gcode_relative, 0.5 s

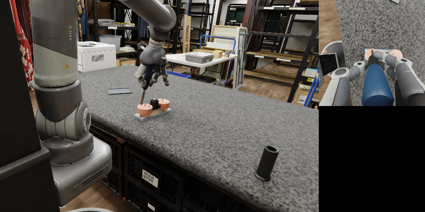R 472 38 173, 8 27 -96, 98 -20 2, 18, tips 0 -18 174, 30 13 176, 0 23 178, -30 102 174. Base. Camera -186 -488 427, 76 52 -40, 59 -81 7

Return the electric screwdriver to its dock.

G91 G1 X-2.9 Y-16.3 Z5.9 A7.5 B-1.5 C-0.3 S2.5
